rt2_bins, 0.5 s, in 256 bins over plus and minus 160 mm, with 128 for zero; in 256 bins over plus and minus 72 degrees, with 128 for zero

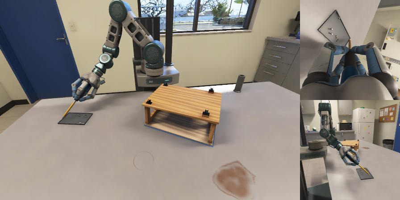R 325 -441 100, 52 -62 -58, -27 -77 58, 18, tips 0 -18 155, 18 0 155, 0 18 155, -19 0 155. Base. Camera 1024 -125 448, -86 10 -51, 14 99 -4

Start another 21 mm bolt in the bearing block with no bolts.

0 143 99 160 158 152 132 250 128 128 128 128 128 128 128 128 128 128 128 128 128 128 128
